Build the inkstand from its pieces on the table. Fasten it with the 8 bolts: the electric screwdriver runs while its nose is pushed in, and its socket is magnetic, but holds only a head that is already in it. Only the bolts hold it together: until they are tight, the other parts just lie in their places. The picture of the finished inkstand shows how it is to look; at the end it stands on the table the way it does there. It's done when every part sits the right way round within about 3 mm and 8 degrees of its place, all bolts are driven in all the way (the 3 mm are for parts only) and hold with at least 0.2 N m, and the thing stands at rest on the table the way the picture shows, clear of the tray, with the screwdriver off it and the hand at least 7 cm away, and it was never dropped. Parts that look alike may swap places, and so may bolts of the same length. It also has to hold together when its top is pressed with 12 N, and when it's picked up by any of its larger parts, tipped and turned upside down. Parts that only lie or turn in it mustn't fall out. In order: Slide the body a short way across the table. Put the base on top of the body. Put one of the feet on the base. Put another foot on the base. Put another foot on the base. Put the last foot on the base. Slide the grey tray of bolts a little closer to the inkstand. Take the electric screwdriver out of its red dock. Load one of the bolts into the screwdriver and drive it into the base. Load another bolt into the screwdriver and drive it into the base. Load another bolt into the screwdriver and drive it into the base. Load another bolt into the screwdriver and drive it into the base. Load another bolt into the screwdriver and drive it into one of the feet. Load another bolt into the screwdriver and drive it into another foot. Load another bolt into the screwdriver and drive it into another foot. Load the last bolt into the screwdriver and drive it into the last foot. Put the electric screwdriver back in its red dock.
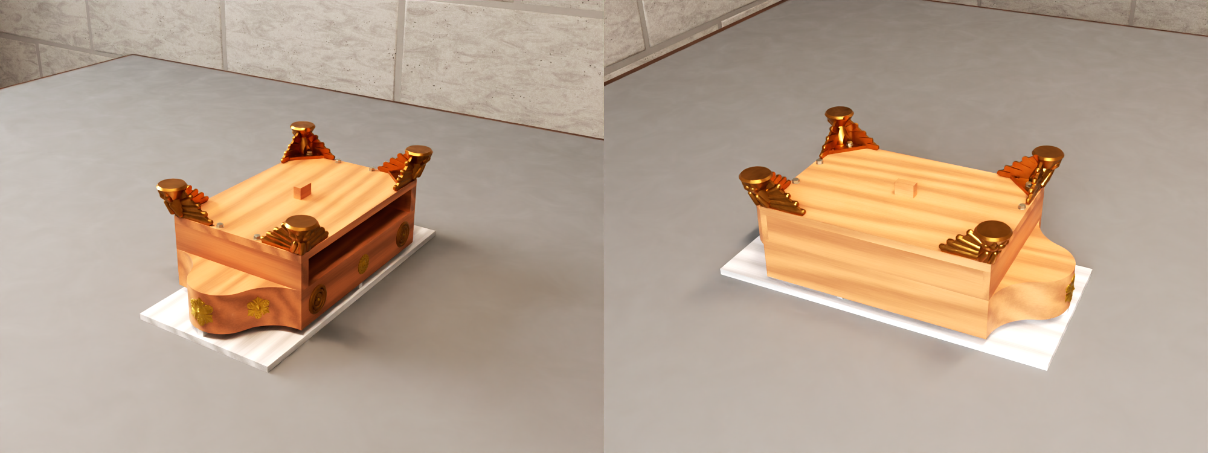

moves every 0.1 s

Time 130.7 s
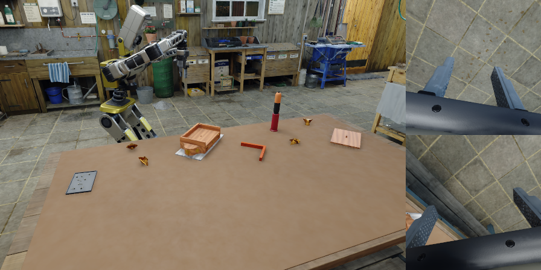C526 R470585678500600500509500600110e433548614 L460619773500600500435500576055e401584806

R500499508 L492500507500497500500 B567505575
R500500507500498500500 L493500506 B568505577
R500500505 L495500504500499500500 B568505576
B567505574
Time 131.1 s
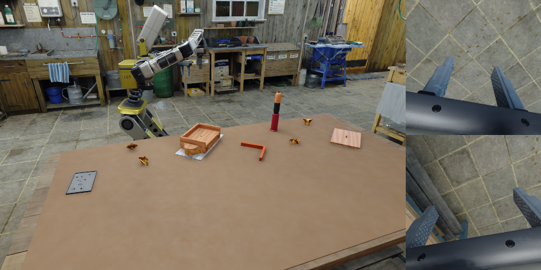C526 R497585701500600500484500599110e475547630 L464619790501600500418500557055e397586807

R500500499 L501501499 B564504571
R500500498500501500500 L503501499 B560504567
R501500495500502500500 L506500497500502500500 B554503560
R502500493500502499500 L509500497500503500500 B547502552
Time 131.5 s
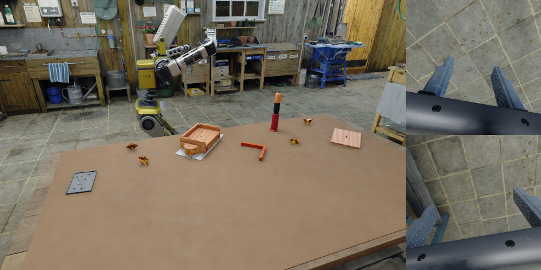C526 R517585722500600500467500594110e510547649 L468619803500600501409500542055e399585809

R503500491500503499500 L512500496500503500500 B539502544
R504499489500504500500 L514499495500503500500 B530501534
R505499488500504500500 L517500496500504500500 B521500523
R506499486500505500500 L519499494500505500500 B511500512
